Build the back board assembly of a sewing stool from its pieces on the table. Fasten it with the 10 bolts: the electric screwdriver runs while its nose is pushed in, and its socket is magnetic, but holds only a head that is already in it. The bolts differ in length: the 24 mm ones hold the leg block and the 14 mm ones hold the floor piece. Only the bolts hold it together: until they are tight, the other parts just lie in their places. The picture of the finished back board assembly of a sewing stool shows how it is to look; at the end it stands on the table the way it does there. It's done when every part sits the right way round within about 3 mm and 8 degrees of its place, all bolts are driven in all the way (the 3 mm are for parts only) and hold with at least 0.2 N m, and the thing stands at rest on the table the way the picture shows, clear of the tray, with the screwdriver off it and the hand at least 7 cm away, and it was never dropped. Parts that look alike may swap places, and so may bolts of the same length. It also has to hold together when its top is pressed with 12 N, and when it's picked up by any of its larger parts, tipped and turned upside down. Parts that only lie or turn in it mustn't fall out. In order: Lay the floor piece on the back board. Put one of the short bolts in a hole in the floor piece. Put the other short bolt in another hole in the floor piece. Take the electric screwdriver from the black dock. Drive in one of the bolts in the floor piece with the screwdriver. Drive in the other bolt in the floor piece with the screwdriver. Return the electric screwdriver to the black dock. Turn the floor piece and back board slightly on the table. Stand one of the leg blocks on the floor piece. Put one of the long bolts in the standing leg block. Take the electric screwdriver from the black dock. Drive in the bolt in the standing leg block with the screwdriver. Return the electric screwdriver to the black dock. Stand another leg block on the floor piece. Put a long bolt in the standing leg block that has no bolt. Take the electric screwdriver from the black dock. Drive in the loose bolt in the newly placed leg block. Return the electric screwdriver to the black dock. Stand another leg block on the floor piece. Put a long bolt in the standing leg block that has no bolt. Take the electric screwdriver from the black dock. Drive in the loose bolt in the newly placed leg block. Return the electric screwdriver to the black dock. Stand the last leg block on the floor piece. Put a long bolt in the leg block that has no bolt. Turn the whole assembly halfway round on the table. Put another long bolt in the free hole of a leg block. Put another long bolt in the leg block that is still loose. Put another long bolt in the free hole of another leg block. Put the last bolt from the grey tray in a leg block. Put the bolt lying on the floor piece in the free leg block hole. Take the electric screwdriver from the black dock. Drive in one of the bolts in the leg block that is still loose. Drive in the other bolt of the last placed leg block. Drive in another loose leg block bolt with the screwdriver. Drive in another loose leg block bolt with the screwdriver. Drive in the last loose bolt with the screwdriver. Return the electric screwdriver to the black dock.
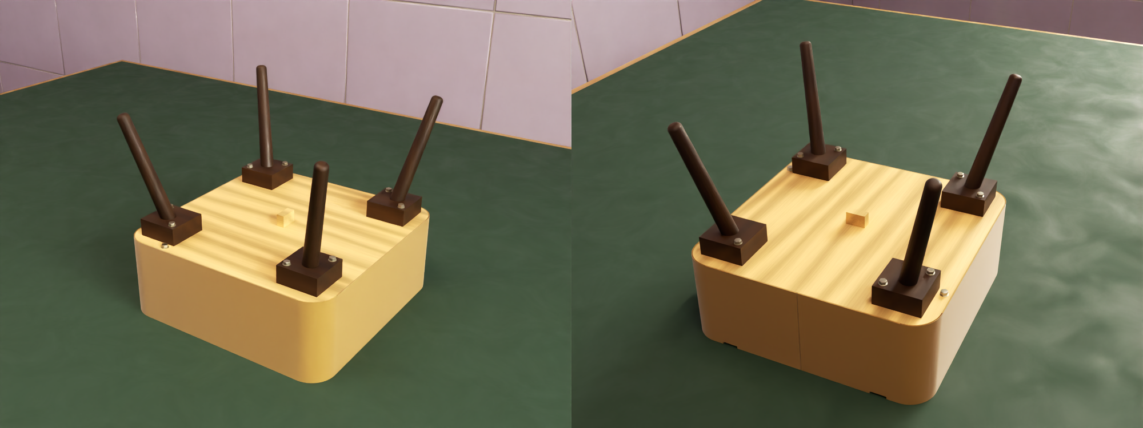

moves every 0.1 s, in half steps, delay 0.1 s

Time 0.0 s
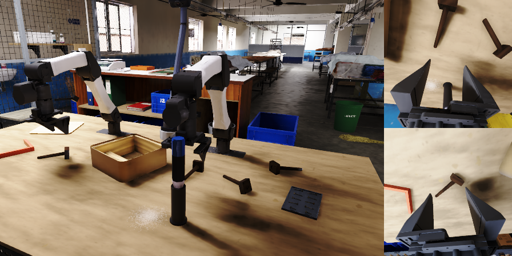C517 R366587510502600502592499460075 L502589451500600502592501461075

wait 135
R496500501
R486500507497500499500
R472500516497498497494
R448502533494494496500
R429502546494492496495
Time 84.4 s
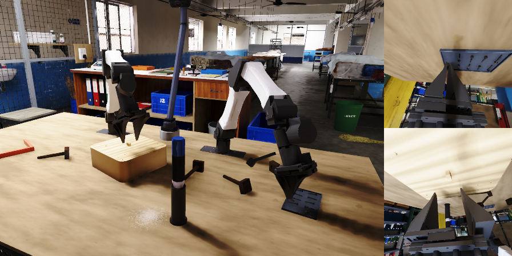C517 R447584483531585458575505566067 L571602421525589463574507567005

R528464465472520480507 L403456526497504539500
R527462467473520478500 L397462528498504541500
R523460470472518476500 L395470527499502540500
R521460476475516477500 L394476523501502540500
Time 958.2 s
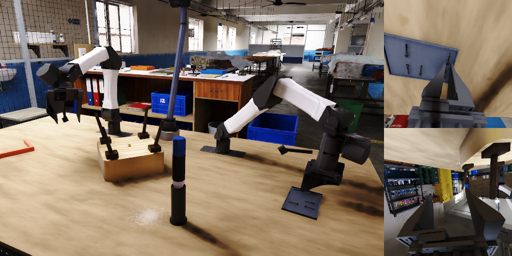C517 R386568491551538423579513560074 L593609442494600503550500587011

L494504489
L494504489
L493506492
L494512494
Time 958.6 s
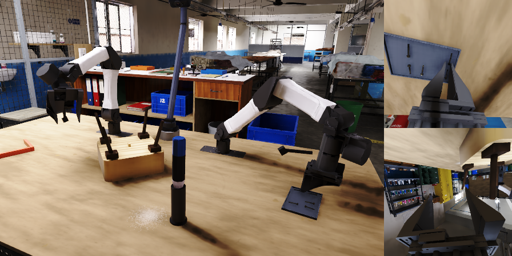C517 R386568491551538423579513560074 L592609441494600503550500587011

L497512499
L503506503498498501500
L504504505497498499500
L502504506
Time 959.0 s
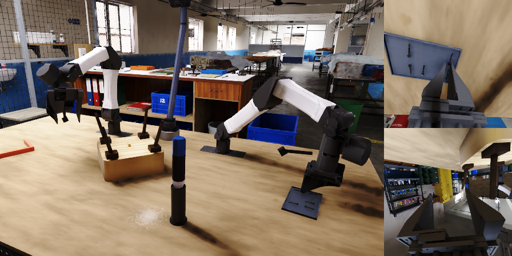C517 R386568491551538423579513560074 L593610441495600502550501587011

L503500503
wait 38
L503500503500500500489
hold
hold
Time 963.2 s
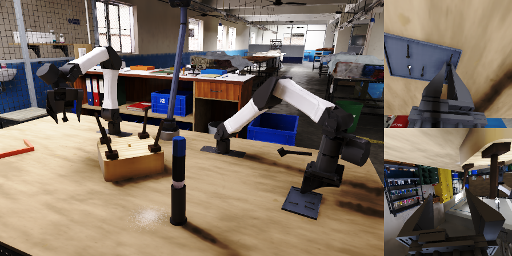C517 R386568491551538423579513560074 L593611442495600502550501587005

hold
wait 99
R499488503496500501500 L503494501
R494484506501502504500 L504482499497500499500
R493480515510504505500 L502468495497500497500
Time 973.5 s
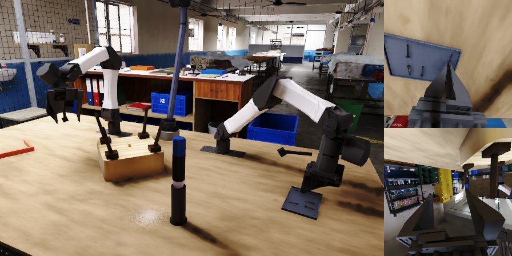C517 R386567491551538423579513559074 L593610442495600502549501587005

R494480525519504506500 L499454490496502495500
R499486534527502510500 L492444484495504491500
R501496544532502512500 L477434472493510486500
R505510549537502515500 L457428458491518480500
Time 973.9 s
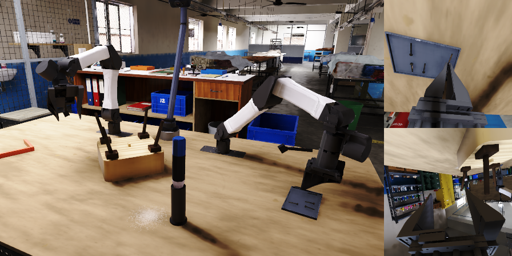C517 R386566495549548428580508560074 L592606441496600502550500586005

R509524550539500514500 L439428447489524474500
R514538546539498514500 L427432443486528473500
R517554543536496513500 L421432443484528472500
R518558534531496510500 L419432450484526472500
